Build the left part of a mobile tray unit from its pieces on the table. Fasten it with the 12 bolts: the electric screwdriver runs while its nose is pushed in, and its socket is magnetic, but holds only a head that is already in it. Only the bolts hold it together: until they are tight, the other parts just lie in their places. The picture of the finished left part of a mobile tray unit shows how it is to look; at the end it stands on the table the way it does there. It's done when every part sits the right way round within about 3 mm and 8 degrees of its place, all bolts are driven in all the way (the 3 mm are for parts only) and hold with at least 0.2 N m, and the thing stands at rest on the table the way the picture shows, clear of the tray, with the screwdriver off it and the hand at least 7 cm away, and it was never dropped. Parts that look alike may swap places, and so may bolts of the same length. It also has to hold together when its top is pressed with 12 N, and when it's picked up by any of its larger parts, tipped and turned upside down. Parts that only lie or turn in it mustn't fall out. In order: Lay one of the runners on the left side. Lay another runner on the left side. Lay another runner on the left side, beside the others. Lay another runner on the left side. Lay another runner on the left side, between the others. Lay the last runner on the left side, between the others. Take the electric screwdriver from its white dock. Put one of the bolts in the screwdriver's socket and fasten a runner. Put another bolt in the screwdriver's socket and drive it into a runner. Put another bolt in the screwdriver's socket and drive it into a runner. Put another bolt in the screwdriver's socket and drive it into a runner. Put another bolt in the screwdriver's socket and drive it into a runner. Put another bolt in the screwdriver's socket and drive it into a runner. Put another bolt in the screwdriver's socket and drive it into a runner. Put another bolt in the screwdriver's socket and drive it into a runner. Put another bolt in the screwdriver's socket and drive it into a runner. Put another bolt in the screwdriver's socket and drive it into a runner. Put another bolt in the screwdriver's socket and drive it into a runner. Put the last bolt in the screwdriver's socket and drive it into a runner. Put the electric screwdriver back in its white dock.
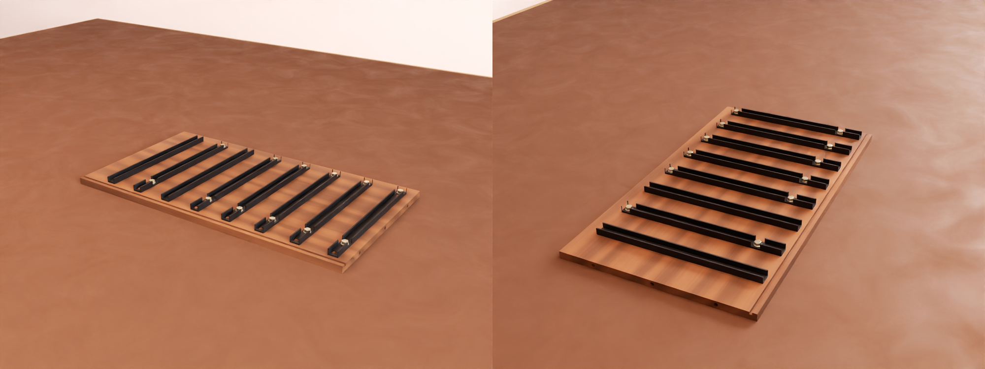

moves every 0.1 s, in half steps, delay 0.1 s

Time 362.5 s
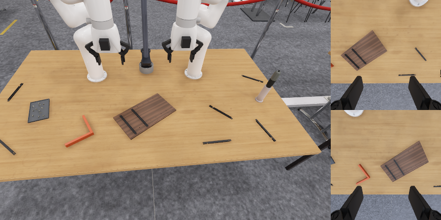C550 R450613407500600500599500511089e375553483 L525610414500600500599500511089e582552504

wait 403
L506502497500496500500
L513508492500492500500
L524516483500486500500
L535522473500480500460
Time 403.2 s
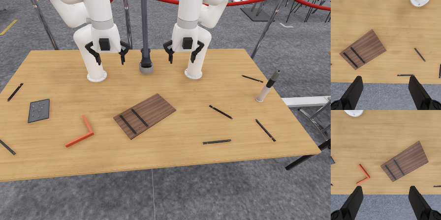C550 R450613407500600500599500511089e375553483 L527612412500600500599500516089e582552504

L548532464500470500460
L555540457500464500460
L558546452500462500500
L560546452498462500460
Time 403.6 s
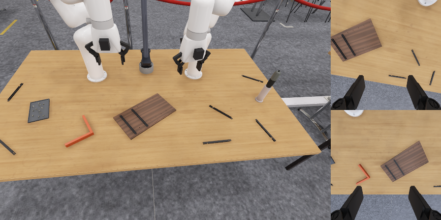C550 R450613407500600500599500511089e375553483 L538620404500600501592499539074e578550502

L560548450498460500460
L560550448498460500461
L558550448498462500500
L558550450498460500500
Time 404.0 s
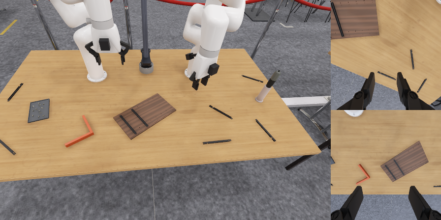C550 R450613407500600500599500511089e375553483 L551630393500600500577500564037e573549496

L556554451500460500500
L554556449498460500500
L554558451498460498500
L554560453498460498500
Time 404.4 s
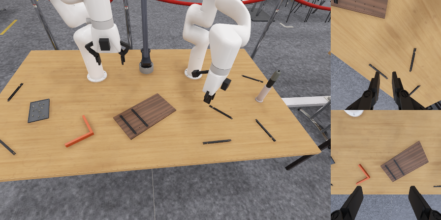C550 R450613407500600500599500511089e375553483 L563642383500600501555499584026e565549484

L553558455498460500500
L551556457498462500500
L552560453498460500500
L550560451498460500500
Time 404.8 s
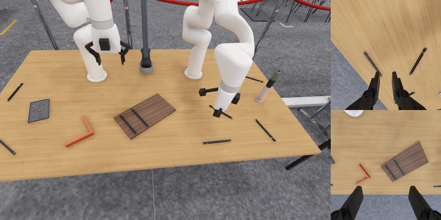C550 R450613407500600500599500511089e375553483 L574655373500600501529499596026e557553470

L550564451498460500500
L547564458498462500500
L542564464498466500500e482542434
L538564469498468500500
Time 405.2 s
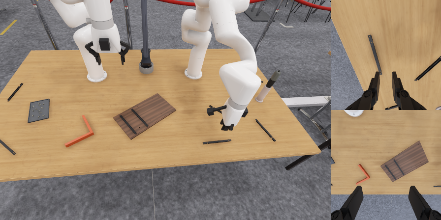C550 R450613407500600500599500511089e375553483 L584668364500600501501499600026e552561454

L527558474498476500500
L520556481498482500500
L509546489
L503534496500496498500
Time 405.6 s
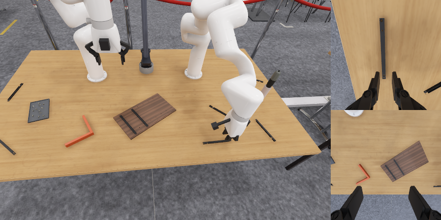C550 R450613407500600500599500511089e375553483 L589680360500600500487500599026e552568445

L499522496
L500516500
hold
hold
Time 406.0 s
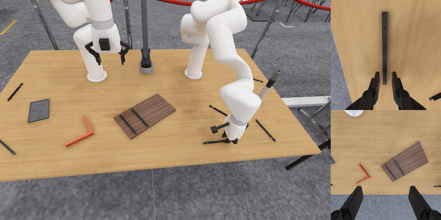C550 R450613407500600500599500511089e375553483 L589683360501600500486500599026e551570444

hold
hold
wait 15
L500506498
L498510496
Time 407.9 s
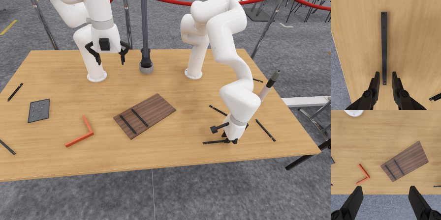C550 R450613407500600500599500511089e375553483 L589684360501600500486500599026e551570444

L498514498500500502500
L499510496
L502508500
L498506498
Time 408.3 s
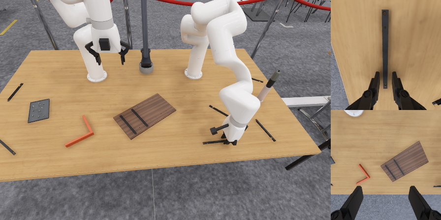C550 R450613407500600500599500511089e375553483 L588686359500600500486500599026e552571442

hold
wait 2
L500500500500500500474
hold
hold
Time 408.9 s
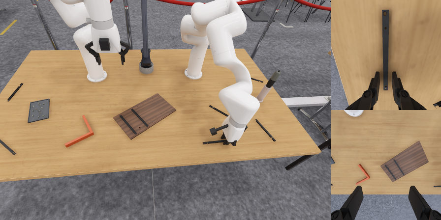C550 R450613407500600500599500511089e375553483 L589686359500600500486500599026e552571442

hold
hold
hold
hold
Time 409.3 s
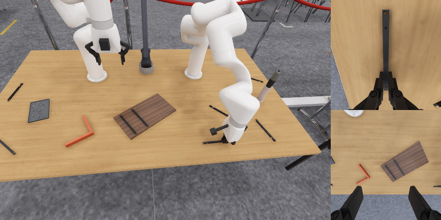C550 R450613407500600500599500511089e375553483 L589686359500600500486500599009e552571442

hold
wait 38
L500498500
R502500498500502498500 L500494500
R504502498501506494500 L500486500
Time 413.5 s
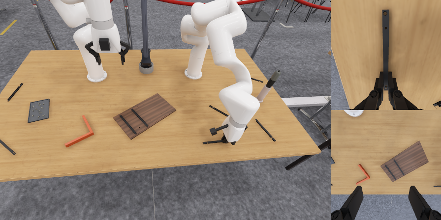C550 R450613407501600500599499510089e375553483 L588686359500600500486500599009e552571442

R505502495502512488500 L499474504
R507504493502516484460 L493464507
R511504489503522479460 L477452507
R513508488507526475460 L461446511501500504500e489470538
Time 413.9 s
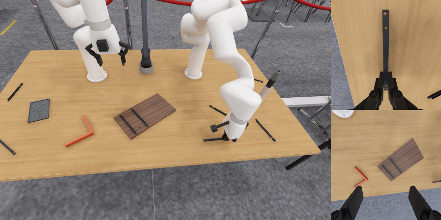C550 R452614406511599501599489498089e373553484 L586679360500600500486500599009e551567447

R512508486509526473500 L445442515499500510500
R514508486509526473500 L440444522500500516500
R514508486511526472500 L435446524499502524500
R515508488510526470460 L430448523498502531500
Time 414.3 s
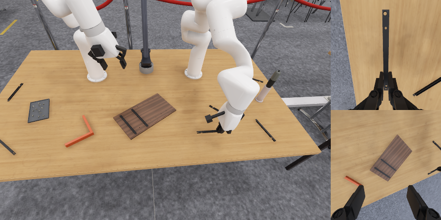C550 R455615403531595504593471478074e370554485 L574667364489599498487500599009e552560457

R513510488513526472460 L435456524497500537500
R513510488515526472467 L433462525497500539500
R515510488517526472500 L432460523495500541500
R515510488517524474500 L428462523495502539500
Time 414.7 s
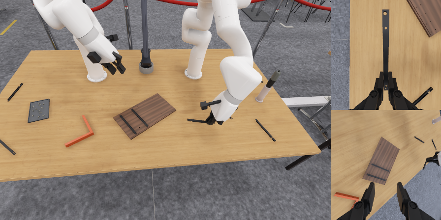C550 R458617400550586506579457457037e368556485 L559658369463593496487499599009e557555465

R517512490517522474500 L431464525497502539500
R515512490519522473500 L429466525497502539500
R515512490521522473500 L429468525495500541500
R513512490521520473500 L428472523495500541500
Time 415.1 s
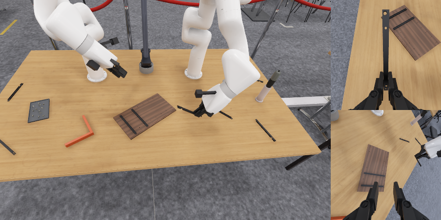C550 R461620398566574508562451439032e366556483 L544650375439579494488499599009e560552471

R513514490523520473500 L426476523495500541500
R511512489523520473500 L424480524495502539500
R511512489525518475500 L422484524495500539500
R511512489525516475500 L422484524495500539500
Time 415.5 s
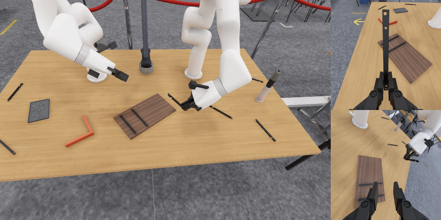C550 R464622396580559509543453423032e364557478 L528646380419558492489499599009e561552473

R513512488525514475500 L424486524495500539500
R511512489525514475500 L425490526497500539500
R511512489527514474500 L421492528497500539500
R511512489529512474500e489510459 L423492526495500539500
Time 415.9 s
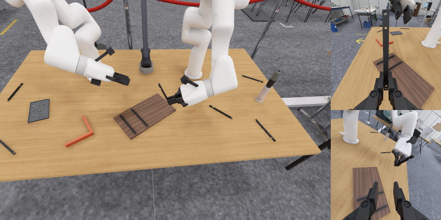C550 R466625393591541510526463411032e363558471 L511643385406534491490499599009e560552471

R511512489529510474500 L427496525495500539500
R509514489529508474500 L431498527495500537500e476514467
R511512491529506476500 L444500523496500531500
R511512491529506476500 L456498516497500525500
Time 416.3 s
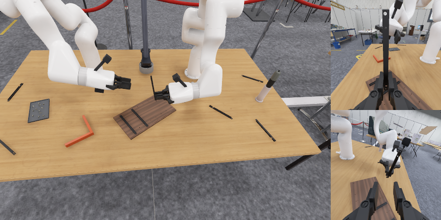C550 R468628391597521511516479403032e361561461 L497642390401509490490500599009e556555465

R513510492527506476500 L473500509500500516500
R515510494526504479500 L483500506499500510500
R524508497522502483500 L494502503
R530506498517502488500
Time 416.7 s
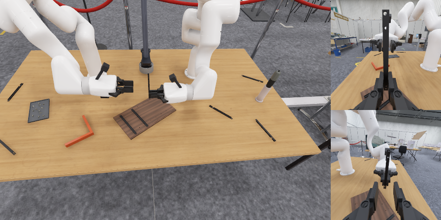C550 R472630389599504511511496401032e357567450 L493642392401500490490500599009e554557462

R539502505509500493500
R543502505
R543500507
R533502502500502500500
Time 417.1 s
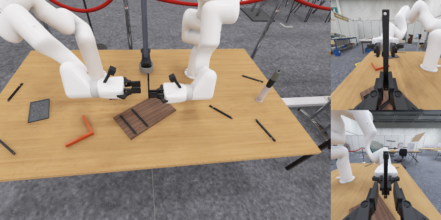C550 R480631390599500511511500401032e358571443 L493642392401500490490500599009e554557462

R523500503
R512500500
hold
hold
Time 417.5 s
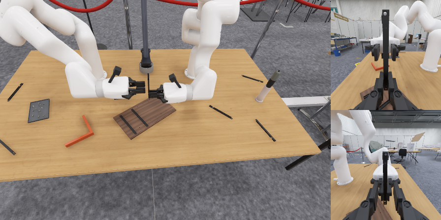C550 R484631391599500511511500401032e359571441 L493642392401500490490500599009e554557462

hold
R500500500
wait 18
R504500501
R510502503502500500500
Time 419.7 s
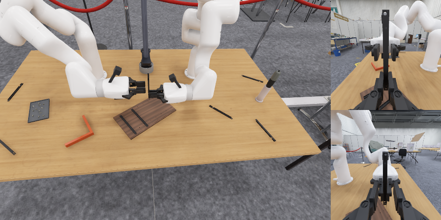C550 R484631390599500510510500401032e359571441 L493642392401500490490500599009e554557462

R515502504
R514502502
R512500502
R508500501
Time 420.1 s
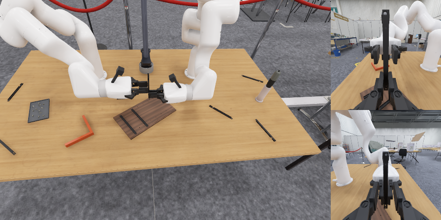C550 R487631391599499511511501401032e360572439 L493642392401500490490500599009e554557462

hold
hold
R500500500500500500468
hold
hold
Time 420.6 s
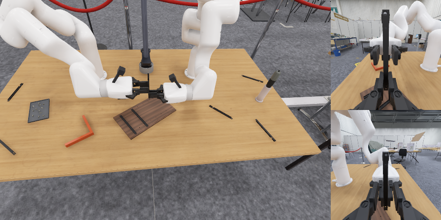C550 R487631391599499510510500401029e360572439 L493642392401500490490500599009e554557462

hold
hold
hold
hold
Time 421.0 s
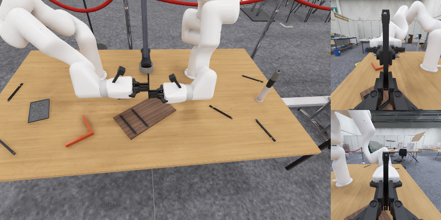C550 R487631391599499511511501401009e360572439 L493642392401500490490500599009e554557462

hold
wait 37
L500500500500500500523
hold
hold
